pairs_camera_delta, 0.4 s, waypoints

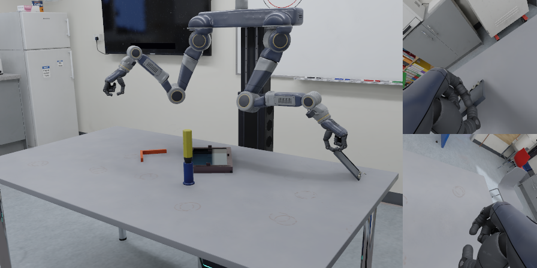R -425 -184 2041, 3 97 24, -95 10 -31, 8, tips 17 30 107, 18 63 108, 7 43 74, -10 40 66, -21 39 60. L 551 75 1705, 2 97 24, -85 -11 51, 0, tips 20 -37 108, 20 -49 103, 7 -44 64, -9 -41 57, -22 -41 52. Base. Camera 602, -2 -97 -24

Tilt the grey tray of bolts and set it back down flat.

R: position x=+0 y=+0 z=+0 rotation rx=+0.1 ry=+0.0 rz=+0.0 thumb thumb_x=+0 thumb_y=+0 thumb_z=+0 middle middle_x=+0 middle_y=+0 middle_z=+0 ring ring_x=+0 ring_y=+0 ring_z=+0 little little_x=+0 little_y=+0 little_z=+0 | L: position x=+2 y=+0 z=+0 rotation rx=+0.1 ry=+0.0 rz=-0.1 thumb thumb_x=-3 thumb_y=-3 thumb_z=-3 index index_x=-1 index_y=-4 index_z=+4 middle middle_x=+0 middle_y=+0 middle_z=+3 ring ring_x=-1 ring_y=-1 ring_z=+2 little little_x=+0 little_y=+1 little_z=+2 | base forward=+0 left=+0 turn_left=+0.0
